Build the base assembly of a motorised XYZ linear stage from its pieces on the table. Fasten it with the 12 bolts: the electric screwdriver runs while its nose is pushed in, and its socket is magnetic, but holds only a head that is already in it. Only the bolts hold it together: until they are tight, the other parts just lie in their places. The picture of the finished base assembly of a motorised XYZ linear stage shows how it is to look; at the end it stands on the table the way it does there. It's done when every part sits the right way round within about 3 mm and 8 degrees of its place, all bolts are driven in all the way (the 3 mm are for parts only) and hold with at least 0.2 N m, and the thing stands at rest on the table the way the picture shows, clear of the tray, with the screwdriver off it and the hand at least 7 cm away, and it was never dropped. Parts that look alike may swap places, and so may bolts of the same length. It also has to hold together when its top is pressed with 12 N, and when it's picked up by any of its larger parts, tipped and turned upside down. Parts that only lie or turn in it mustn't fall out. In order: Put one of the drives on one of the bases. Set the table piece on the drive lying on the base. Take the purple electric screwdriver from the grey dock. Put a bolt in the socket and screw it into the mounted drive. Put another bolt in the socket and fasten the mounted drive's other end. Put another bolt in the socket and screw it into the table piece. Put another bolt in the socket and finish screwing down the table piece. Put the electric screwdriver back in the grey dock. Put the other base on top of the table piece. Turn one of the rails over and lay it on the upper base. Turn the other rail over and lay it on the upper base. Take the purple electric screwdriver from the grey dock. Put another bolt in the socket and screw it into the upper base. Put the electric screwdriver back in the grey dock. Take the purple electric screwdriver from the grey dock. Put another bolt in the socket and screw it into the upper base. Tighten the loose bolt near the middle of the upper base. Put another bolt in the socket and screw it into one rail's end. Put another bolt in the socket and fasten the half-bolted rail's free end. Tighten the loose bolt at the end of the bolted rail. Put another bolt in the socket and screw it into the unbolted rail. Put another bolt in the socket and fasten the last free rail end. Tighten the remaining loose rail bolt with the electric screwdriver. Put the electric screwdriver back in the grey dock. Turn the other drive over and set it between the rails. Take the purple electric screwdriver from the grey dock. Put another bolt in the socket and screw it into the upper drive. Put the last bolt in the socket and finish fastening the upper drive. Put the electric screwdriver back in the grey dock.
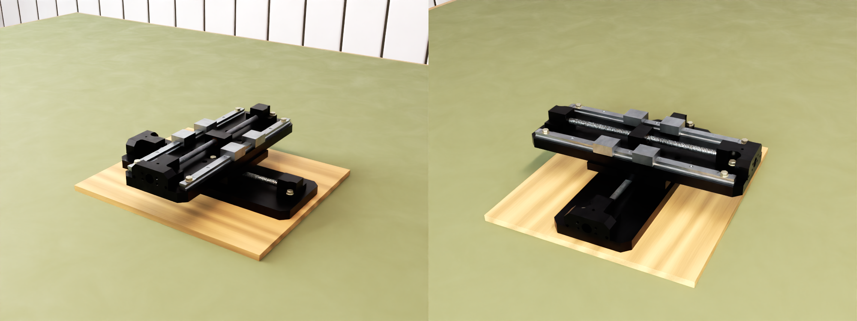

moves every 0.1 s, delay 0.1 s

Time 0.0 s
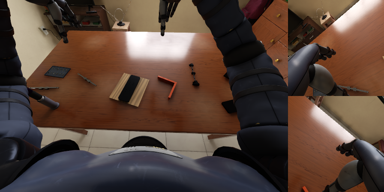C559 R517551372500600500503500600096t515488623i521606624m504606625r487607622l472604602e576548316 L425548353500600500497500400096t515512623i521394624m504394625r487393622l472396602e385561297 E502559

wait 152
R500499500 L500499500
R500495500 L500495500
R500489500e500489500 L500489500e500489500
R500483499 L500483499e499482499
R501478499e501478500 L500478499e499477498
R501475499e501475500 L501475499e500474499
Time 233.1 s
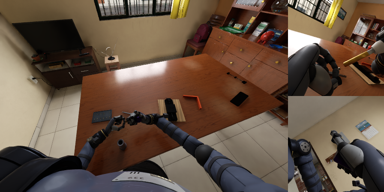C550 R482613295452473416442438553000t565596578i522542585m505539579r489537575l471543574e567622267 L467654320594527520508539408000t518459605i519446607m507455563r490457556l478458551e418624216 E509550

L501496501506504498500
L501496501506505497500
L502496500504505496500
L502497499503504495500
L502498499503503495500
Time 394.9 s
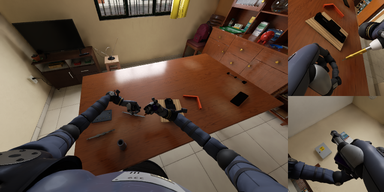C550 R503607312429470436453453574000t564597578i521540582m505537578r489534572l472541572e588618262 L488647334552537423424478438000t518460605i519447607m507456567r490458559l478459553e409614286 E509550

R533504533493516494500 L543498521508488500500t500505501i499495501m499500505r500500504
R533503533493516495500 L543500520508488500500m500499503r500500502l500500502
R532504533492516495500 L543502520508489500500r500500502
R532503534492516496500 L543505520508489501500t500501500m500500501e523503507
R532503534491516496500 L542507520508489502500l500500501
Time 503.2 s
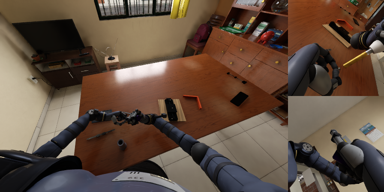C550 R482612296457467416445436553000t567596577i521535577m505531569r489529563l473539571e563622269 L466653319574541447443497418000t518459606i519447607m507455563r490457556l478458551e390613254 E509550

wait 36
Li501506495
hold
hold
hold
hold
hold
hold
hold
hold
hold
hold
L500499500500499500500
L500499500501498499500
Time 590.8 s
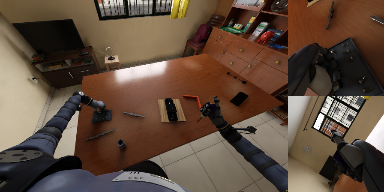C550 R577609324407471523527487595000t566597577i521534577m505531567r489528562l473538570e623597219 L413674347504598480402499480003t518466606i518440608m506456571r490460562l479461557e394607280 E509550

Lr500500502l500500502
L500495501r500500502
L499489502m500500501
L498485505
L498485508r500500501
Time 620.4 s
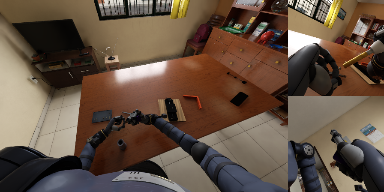C550 R482612296457467416446435553000t566597577i521534577m505530567r489528561l473538570e563621269 L467653320594528520508540408000t518459606i519447607m507455562r490457556l478458551e426626215 E509550

hold
hold
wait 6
Lt500497498
hold
hold
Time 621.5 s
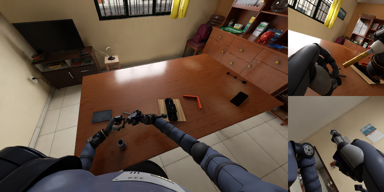C550 R482612296457467416446435553000t566597577i521534577m505530567r489528561l473538570e563621269 L467653320594528520508540408000t517459606i519447607m507455562r490457556l478458551e426626215 E509550

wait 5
L500500499501501499500
L499500499501502497500e495500504
L500499499502503496500e492501507
L501498500503504495500e493502508
L502497500504504495500e495502509
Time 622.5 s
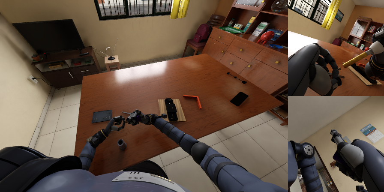C550 R482612296457467416446435553000t566597577i521534577m505530567r489528561l473538570e563621269 L467653320596523517506541409000t517460606i519447607m507455562r490457556l478458551e424626217 E509550

L502497499503503495500
L501498499502502496500e495500506
L501499499502502497500
L501499499e494499503
hold
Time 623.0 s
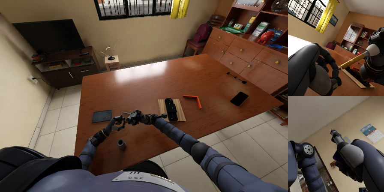C550 R482612296457467416446435553000t566597577i521534577m505530567r489528561l473538570e563621269 L468652319598515514505545411000t517460606i519447607m507455562r490457556l478458551e422627220 E509550

L501499500
L502499500
hold
L501500500
L501500501
Lt501496499
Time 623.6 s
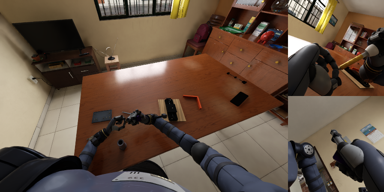C550 R482612296457467416446435553000t566597577i521534577m505530567r489528561l473538570e563621269 L469651319598515514505545411000t517460606i519447607m507455562r490457556l478458551e421627220 E509550

L501500500499499502500
L500500499498497504500
L500499499497497505500
L499498499496496505500
L500499498497496505500
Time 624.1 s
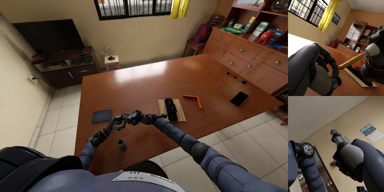C550 R482612296457467416446435553000t566597577i521534577m505530567r489528561l473538570e563621269 L469652320597519516506544410000t517460606i519447607m507455562r490457556l478458551e420626218 E509550

L500499498497496505500e501497490
L500499499497499504500
L500499500498501502500
Rm500502494 L499499500498504501500
L499500501497505502500
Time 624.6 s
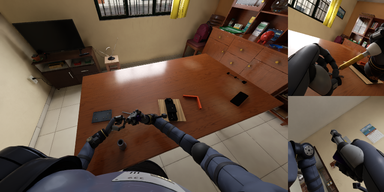C550 R482612296457467416446435553000t566597577i521534577m505530567r489528561l473538570e563621269 L468651319594528518506538408000t517460606i519447607m507455562r490457556l478458551e418624215 E509550

L500500501495507502500
L500499500495508503500
L500499500495509503500
L500499501495509503500
L500499501494509503500
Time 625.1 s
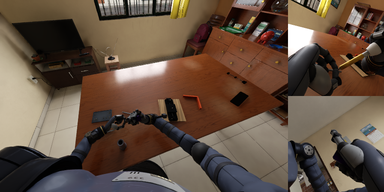C550 R482612296457467416446435553000t566597577i521534577m505530567r489528561l473538570e563621269 L468651319594533505494532405000t517459606i519447607m507455562r490457556l478458551e408622221 E509550

L500499500494509503500
L500499500495509503500
L501499501495509504500
L501499501495509504500
L500499501495509503500
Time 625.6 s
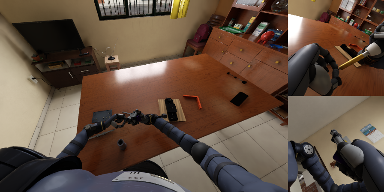C550 R482612296457467416446435553000t566597577i521534577m505530567r489528561l473538570e564621269 L468651319591538484475520405000t517460606i519447607m507455562r490457556l478458551e398619231 E509550

L500500501494509503500
L501500501494509503500
L501499501495509503500
L501499501495509503500
L501499500495509503500
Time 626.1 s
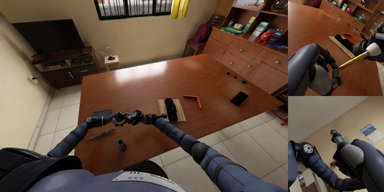C550 R482612296457467416446435553000t566597577i521534577m505530566r489528561l473538570e564621269 L468651318585540465458509409000t517460606i519447607m507455562r490457556l478458551e392616242 E509550

Rr499502495 L501499500495509503500
L501499500494509504500
L500500500494509504500
L500500501495509503500
L500500501495509503500t500496498
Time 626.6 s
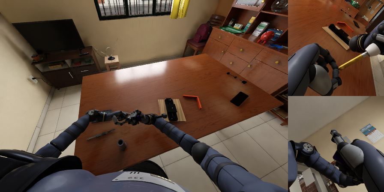C550 R482612296457467416446435553000t566597577i521534576m505530566r489528561l473538570e564621269 L468651318575540447444497417000t518460606i519447607m507455562r490457556l478458551e390613252 E509550

L501500501495509503500
Rm500502494 L501500501495509503500
L501500501494509503500
L501499501494509504500
L501499501495509504500
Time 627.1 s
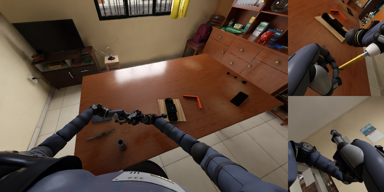C550 R482612296457467416446435553000t566597577i521534576m505530566r489528560l473538570e563621269 L468651318563537432431486429000t518460606i519447607m507455562r490457556l478458551e392613263 E509550

L501499500495509503500
L501500500495509503500
L501500500495509503500
L501500500495509503500
L501499500494509503500
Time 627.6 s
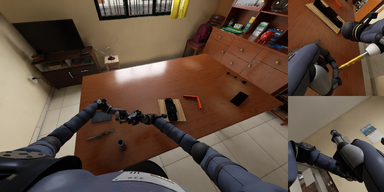C550 R482612296457467416446434553000t566597577i521534576m505530566r489528560l473538570e563621269 L468651318550534420422476442000t518460606i519447607m507455562r490457556l478458551e396612272 E509550

L501499500494509503500
L501500500495509503500e509495520
L501500500497507502500
hold
L500500500
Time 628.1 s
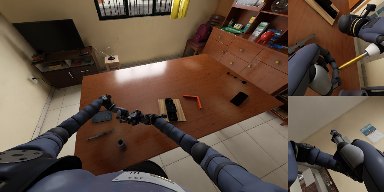C550 R482612296457467416446435553000t566597577i521534576m505530566r489528560l473538570e563621269 L467651317533527410415466459000t517460606i519447607m507455562r490457556l478458551e400611281 E509550

L499501500
L499503501
L498505502
L497506502t500495497
L497505501t501494496i501504498
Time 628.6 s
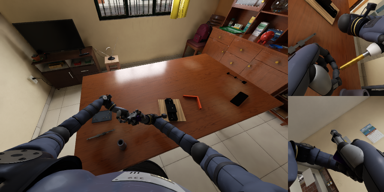C550 R482613296457467416446435553000t565597577i521534576m505530566r489528560l473538570e563621269 L467652318533527410415467459000t518460607i519448606m507455562r490457556l478458551e401611282 E509550

L497505501i501504499
L497504501
L498503501
hold
L501499499t500494497i500504498
